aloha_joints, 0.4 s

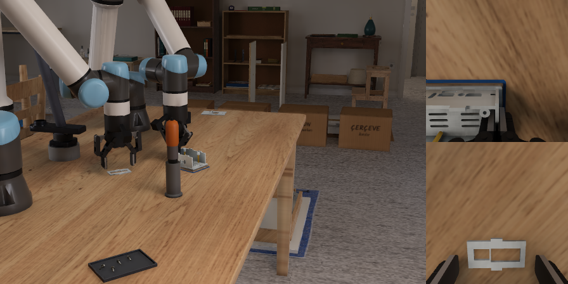R joints 39 1 142 143 90 87, 240 -100 33, -1 -1 -100, -74 -67 1, 78. L joints 36 17 120 136 89 -80, 379 24 43, -1 0 -100, -91 42 1, 2. Camera 911 -1527 524, -25 93 -27, 97 26 0
[0.620, 0.294, 2.090, 2.370, 1.559, -1.389, 0.02, 0.688, 0.026, 2.478, 2.499, 1.574, 1.527, 0.91]

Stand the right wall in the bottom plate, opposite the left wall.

[0.622, 0.298, 2.091, 2.374, 1.566, -1.387, 0.00, 0.687, 0.070, 2.495, 2.564, 1.572, 1.527, 0.91]
